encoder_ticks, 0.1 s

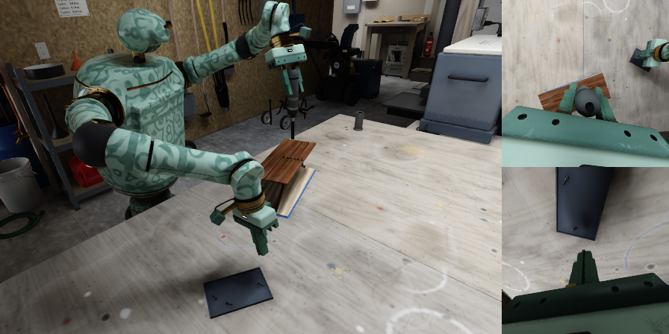R joints 112 46 -121 83 111 -72 -3, 610 -342 76, 18 -6 -98, -84 50 -19, 2. L joints 121 12 -80 67 127 -104 51, 619 8 373, 31 -26 -91, -64 -77 0, 31. Torso joints 240. Base. Camera 782 -847 601, -30 82 -48, 95 31 -6
3327,2575,675,2988,3313,1230,2016,2,3425,2185,1136,2815,3496,860,2628,31,240,0,0,2048

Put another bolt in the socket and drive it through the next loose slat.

3331,2593,697,3086,3213,1264,1927,0,3425,2184,1136,2815,3496,860,2628,0,240,0,0,2048
